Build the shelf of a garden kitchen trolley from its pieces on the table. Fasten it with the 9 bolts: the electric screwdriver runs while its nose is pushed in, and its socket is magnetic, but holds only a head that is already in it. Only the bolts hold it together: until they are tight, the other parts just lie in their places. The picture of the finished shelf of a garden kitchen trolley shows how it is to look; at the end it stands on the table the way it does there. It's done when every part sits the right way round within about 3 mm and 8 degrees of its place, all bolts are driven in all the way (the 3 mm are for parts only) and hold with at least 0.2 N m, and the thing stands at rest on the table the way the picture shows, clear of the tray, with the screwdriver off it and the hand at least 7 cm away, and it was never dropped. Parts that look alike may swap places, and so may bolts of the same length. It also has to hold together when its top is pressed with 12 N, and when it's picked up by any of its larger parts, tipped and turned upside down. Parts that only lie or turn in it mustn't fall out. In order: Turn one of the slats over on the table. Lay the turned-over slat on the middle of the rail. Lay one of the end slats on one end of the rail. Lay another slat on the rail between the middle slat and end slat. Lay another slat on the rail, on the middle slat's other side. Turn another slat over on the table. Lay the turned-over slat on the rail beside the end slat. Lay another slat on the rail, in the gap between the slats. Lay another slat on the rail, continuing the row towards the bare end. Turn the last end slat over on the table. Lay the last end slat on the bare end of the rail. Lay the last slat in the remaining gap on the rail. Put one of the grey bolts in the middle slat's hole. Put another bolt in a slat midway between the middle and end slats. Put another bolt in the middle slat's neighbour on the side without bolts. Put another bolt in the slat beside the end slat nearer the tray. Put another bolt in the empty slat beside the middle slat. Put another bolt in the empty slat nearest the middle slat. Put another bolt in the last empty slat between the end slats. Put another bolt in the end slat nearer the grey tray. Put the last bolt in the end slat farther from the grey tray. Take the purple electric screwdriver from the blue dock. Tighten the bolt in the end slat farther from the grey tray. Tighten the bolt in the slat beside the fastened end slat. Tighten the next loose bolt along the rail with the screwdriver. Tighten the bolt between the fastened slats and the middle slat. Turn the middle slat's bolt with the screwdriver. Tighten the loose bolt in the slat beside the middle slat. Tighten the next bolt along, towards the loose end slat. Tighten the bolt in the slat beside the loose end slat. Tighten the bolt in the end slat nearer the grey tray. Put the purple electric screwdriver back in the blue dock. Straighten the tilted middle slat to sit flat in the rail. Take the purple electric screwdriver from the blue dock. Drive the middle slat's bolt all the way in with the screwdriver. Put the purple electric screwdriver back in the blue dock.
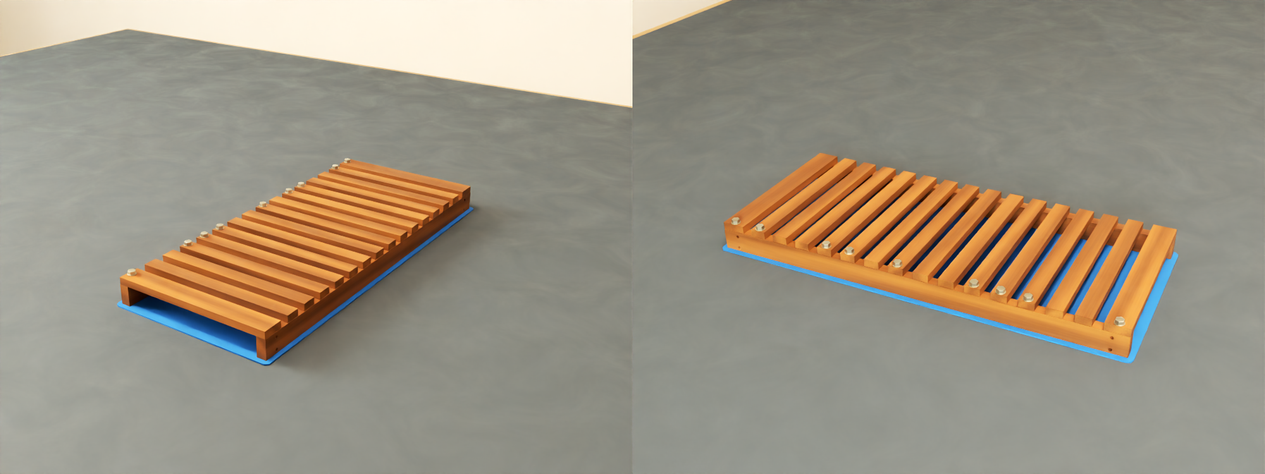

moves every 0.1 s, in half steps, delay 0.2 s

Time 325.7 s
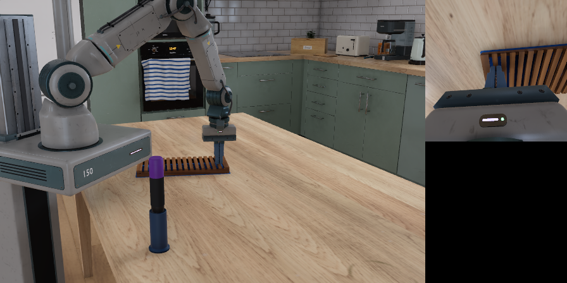C515 R505621621499600501401499488002e475490583

hold
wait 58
R499500499
R499494499
R500478500
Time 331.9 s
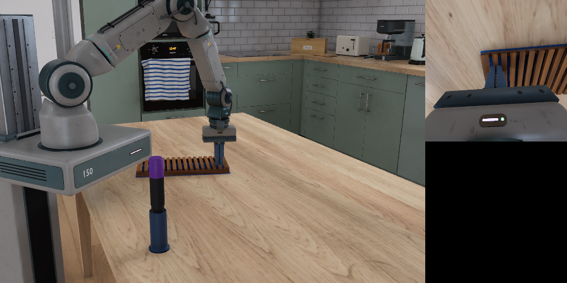C515 R504622621499600501401499488002e475490584

R500460500
R501450499
R501450499
R501456499
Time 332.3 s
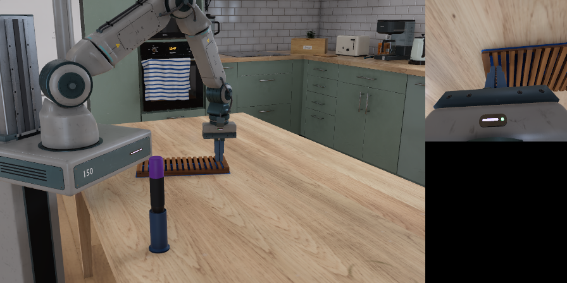C515 R504616621499600501401499488002e473485581

R500468500
R500482500
hold
hold
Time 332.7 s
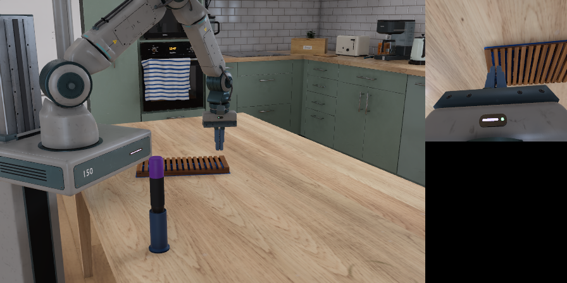C515 R505608621499600501401499488002e470481578

hold
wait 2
B498500499
R501500496 B492500497
R503500494500502500500 B483500494
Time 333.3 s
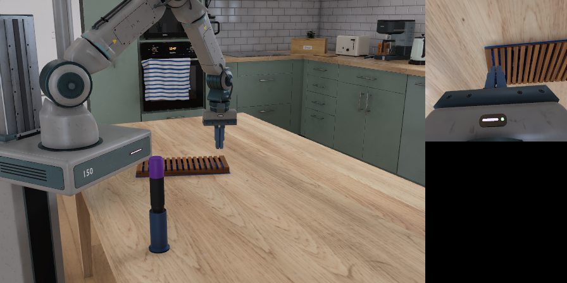C515 R505607621499600501401499488002e470481578

R503498491 B475500490
R505498489500504500500 B467500487
R507500487 B459501483
R507500487500504500500e497498500 B452501480
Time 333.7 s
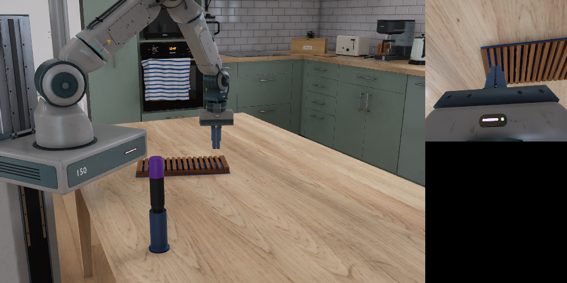C515 R500607621498600501400499491002e463480580

R505498489 B446501479
R504498493 B441501479
R501500493499502499500 B437501476
R503500491 B433502474
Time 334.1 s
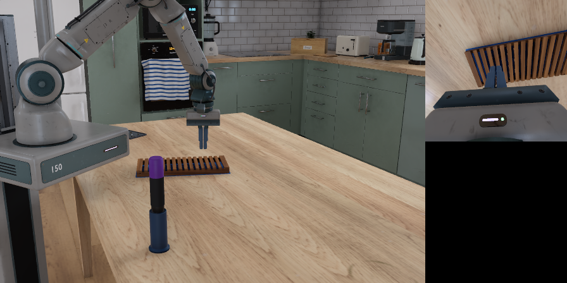C515 R487607622498600501400498499002e445480586

R503500491500502500500 B430502472
R503498491 B428502472
B427502474
R500500500 B427502473
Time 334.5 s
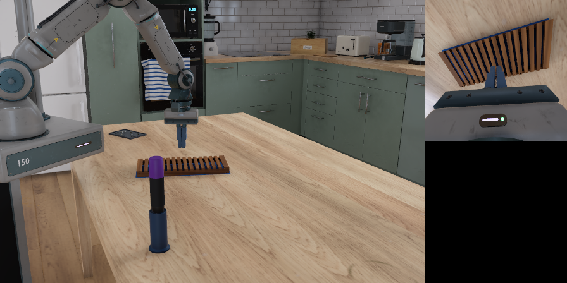C515 R468607626499600501400499508002e422480594

B429502473
B432502474
R500500503 B435502476
R500500506 B439501478
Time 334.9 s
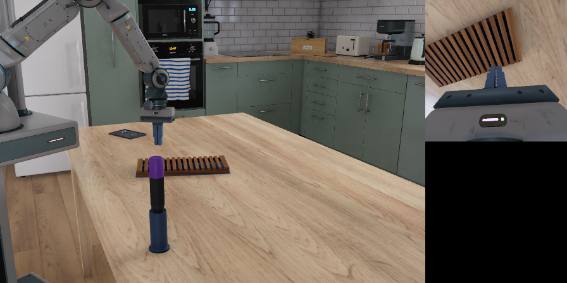C515 R447607634499600501401499516002e399480606

R499500507500498500500 B444501480
R499500507 B450501481
R499500504 B456501482
R499500507500498500500 B463501486
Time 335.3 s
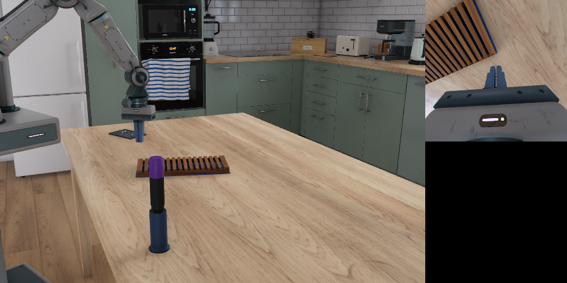C515 R430607644499600501402499522002e382480618

R499500513 B471501490
R498500514500496500500 B480500493
R498500514 B488500497
R499500513500498500500
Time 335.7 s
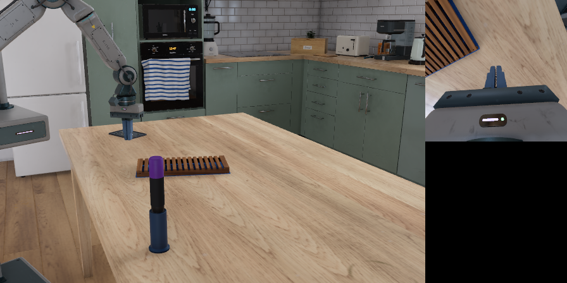C515 R421607651499600501403499525002e373480626

R499500513500498500500 B501500503
R498502514501496501500 B504500510
R493500521501494501500 B506500518
R489500529500494500500 B507500526
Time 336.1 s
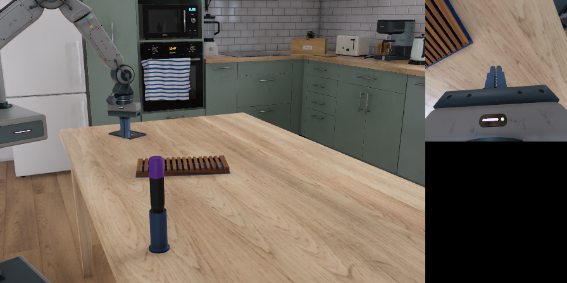C515 R419607655499600501403499522002e372481629

R489500531499494499500 B509501533
R489500529500494500500 B511501539
R489500526500492500500 B513501544
R489500523500494500500 B515501549
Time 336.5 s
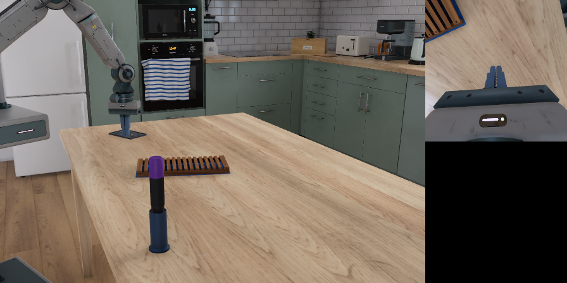C515 R416607670499600500400499510002e373481637

R488500522500496500500 B516501555
R488500522500494500500 B518501561
R486500520500494500500 B519501565
R488498519500496500500 B521502570
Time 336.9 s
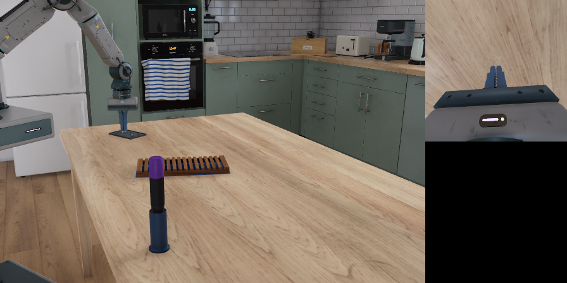C515 R409608689499600500400499490002e374481648

R488498516500496500500 B521502574
R486500514500496500500 B522502577
R488500510500496500500 B523502578
R490500507 B524502582
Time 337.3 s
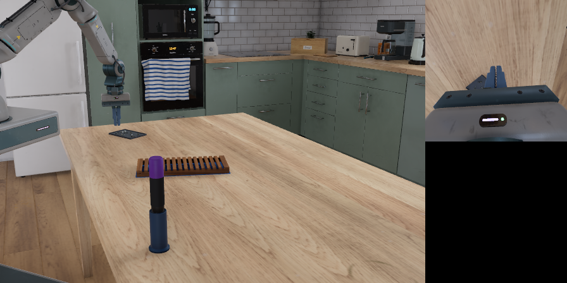C515 R396607710498600500406499466002e371482662

R492500506500498500500 B525502584
R490500504500498500500 B525502585
R492500503 B525502586
R496498502500498500500 B525503586
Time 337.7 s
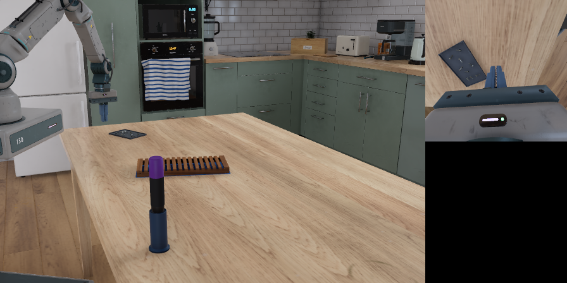C515 R377607729499600499418498442002e366482676

R496498502 B525503586
R500500500 B525502584
R504500498 B524502580
R508500497501502501500 B523502580
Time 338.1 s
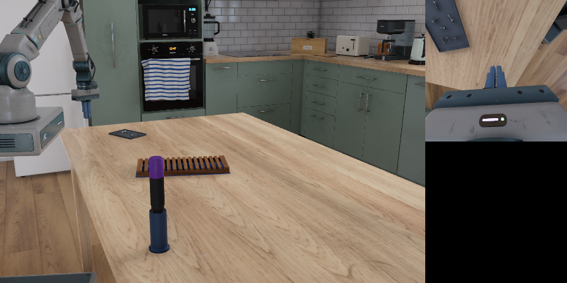C515 R355607741499600499437498423002e359482687

R506500500 B522502579
R506500500500502500500 B522502576
R511500500 B521502571
R516500501500504500500 B519502566
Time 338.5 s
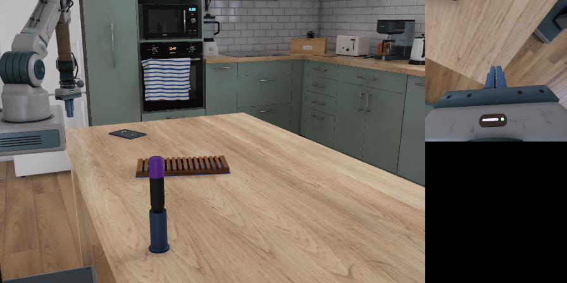C515 R334607747498600499456498410002e351482695

R520498502 B517502561
R520498502500504500500 B516502557
R520500502500504500500 B515502552
R521500504500506500500 B513502546
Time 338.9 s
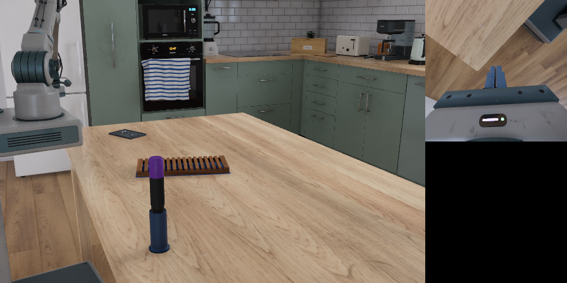C515 R319607749499600499472498404002e344481700

R524500506500506500500 B511502539
R526500508500506500500 B510501533
R526500508500506500500 B508501527
R527500506500506500500 B505501520
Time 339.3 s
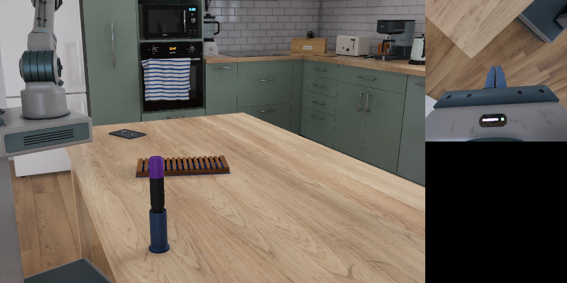C515 R311607750499600499481498402002e341481704

R527500506500506500500 B503501514
R526500508500506500500
R526500508500506500500
R523498505
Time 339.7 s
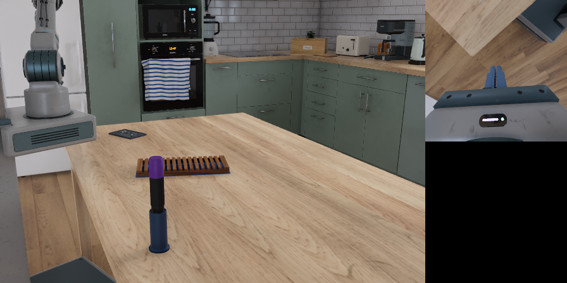C515 R311607751499600499481498402002e342481705

R514498502500502500500
R507500501
hold
R503500500
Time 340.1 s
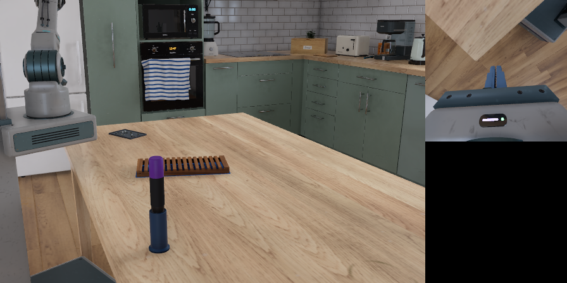C515 R315607752499600498479498402002e343481705

hold
R501500501500502500500
hold
hold
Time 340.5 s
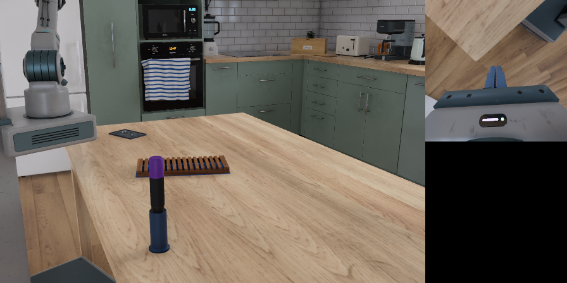C515 R315607752499600498479498402002e343481705

B500500500
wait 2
R504498498
R514496500500500497500
R531494499500500494505
R549490497497500492500
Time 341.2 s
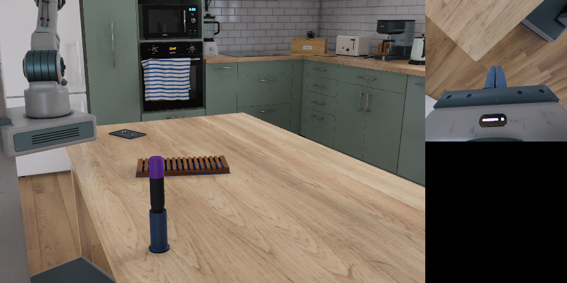C515 R316607752499600498478498402002e344480705

R569486497497500489500
R583484496497500486500
R593486495497502483504
R598492496497502483500
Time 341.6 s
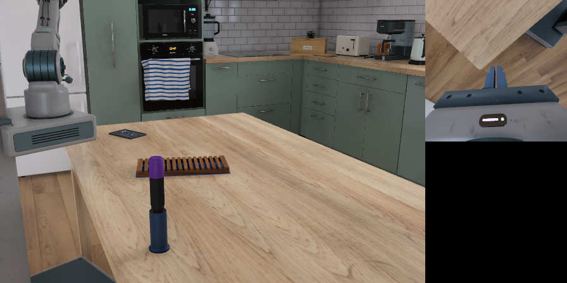C515 R327605752506600497478498402004e347478703

R600498499497502483503
R602506495495502482500
R600514493495500482504
R599522495497500483500
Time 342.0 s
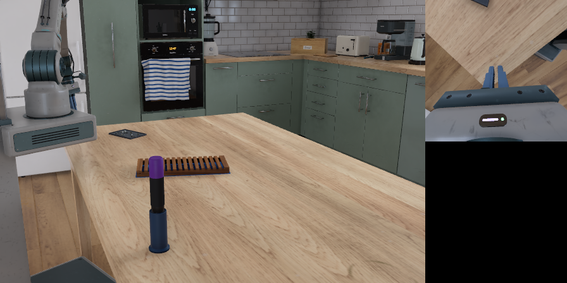C515 R348604751518598494476499403007e351477703

R599528497497500483500
R596534498497502483500
R586536496497502483500
R573534495497500486500
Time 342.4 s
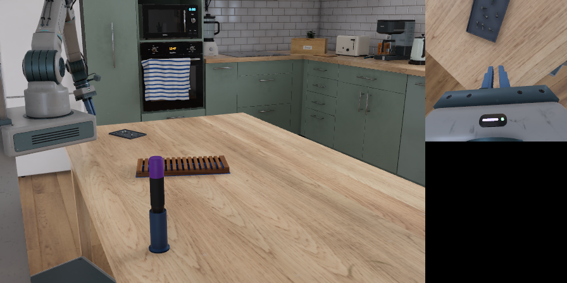C515 R369609750530595491476498403011e354481707

R556526496500500489500
R538516498500500492500
R521508498
R509504503
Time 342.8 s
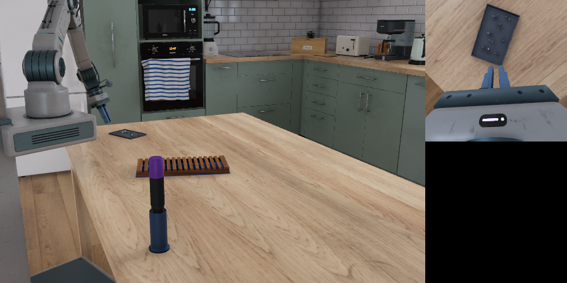C515 R384616749539592489475499403011e354487711

hold
R500500500
hold
hold
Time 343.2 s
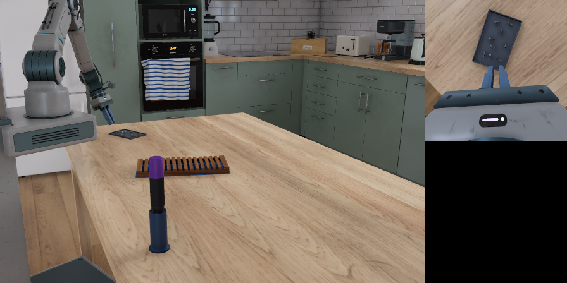C515 R385616749540591489475499403011e354488712

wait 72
R500498497498500496500
R501498493498498490500
R504498487495496482500
R508496480494494469500
R512498473490492458500e395540503
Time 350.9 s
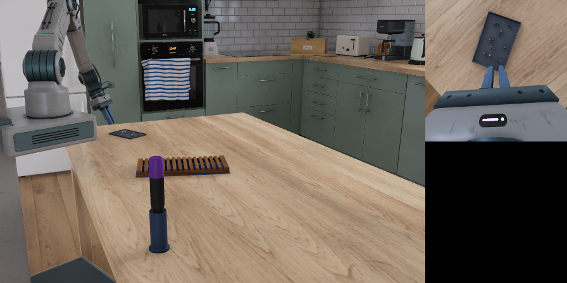C515 R386616748544589488476499403011e350489712

R513502469492490451500
R512506470493490452500
R511510474495492462500
R507514484497494475503
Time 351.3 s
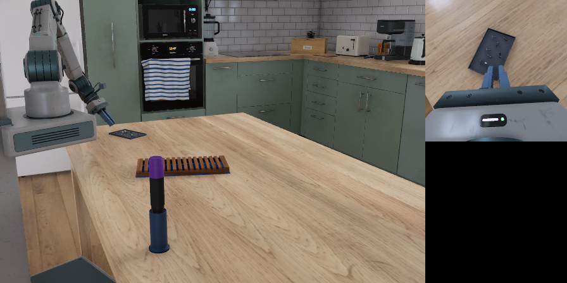C515 R388617742569571487482499402011e328499713

R505514491497496486500
R501508496498498493495
R500504497
hold
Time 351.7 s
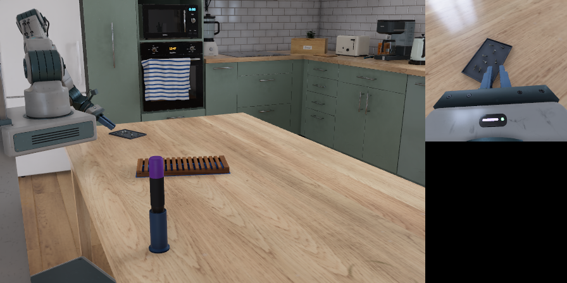C515 R389619739580558488485499401013e320507713

hold
hold
hold
hold
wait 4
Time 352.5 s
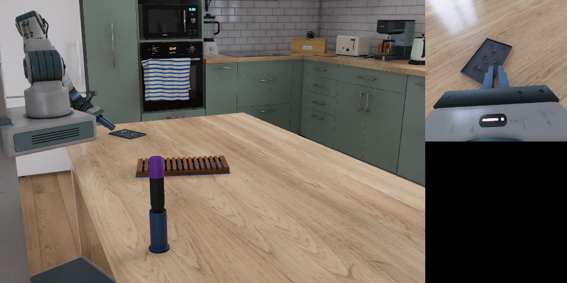C515 R389620739581558488486499401009e320508713

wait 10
R503500500500500500505
R508502500
R518504498501500501497
R531508496501502501500
R540512496
R538514498
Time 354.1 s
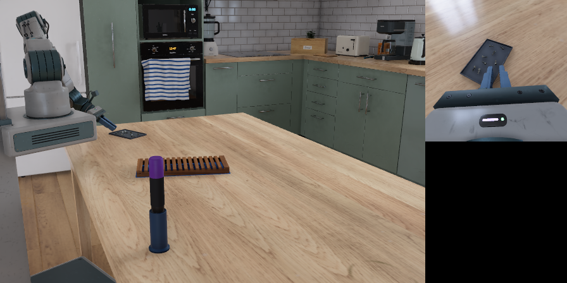C515 R392620739580558488485500401011e322508714

R531514496
R517512497
R507512498
R503510500
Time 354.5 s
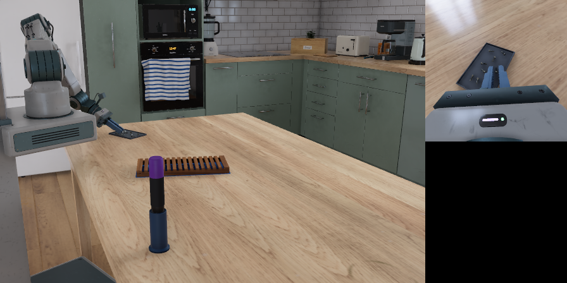C515 R399623738580558487485500401011e324511716

R500508500
hold
hold
hold
